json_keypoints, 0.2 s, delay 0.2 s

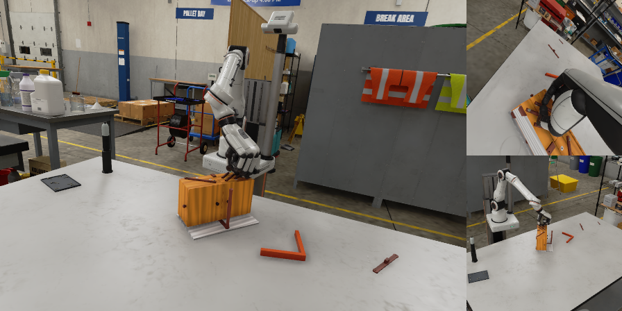R 484 319 146, 2 -12 -99, -7 99 -12, 0, tips 25 54 155, 27 77 157, 9 62 96, -15 59 85, -31 58 77. Base. Camera 1253 781 503, -80 -52 -30, -56 82 10
{"arm": {"points": [481.6, 333.9, 264.6, 484.7, 309.1, 146.8, 483.3, 328.9, 144.3], "thumb": [24.6, 53.9, 155.1], "index": [26.6, 77.0, 156.7], "middle": [9.5, 62.4, 95.6], "ring": [-14.7, 58.9, 85.1], "little": [-30.7, 57.6, 77.2]}, "base": [0.0, 0.0, 0.000]}

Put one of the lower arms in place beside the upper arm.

{"arm": {"points": [481.8, 333.9, 265.7, 486.0, 309.1, 148.0, 483.7, 328.8, 145.5], "thumb": [26.0, 58.2, 153.1], "index": [27.1, 73.4, 155.1], "middle": [9.4, 62.4, 96.0], "ring": [-14.8, 59.0, 84.9], "little": [-30.3, 57.6, 77.1]}, "base": [0.0, 0.1, 0.000]}
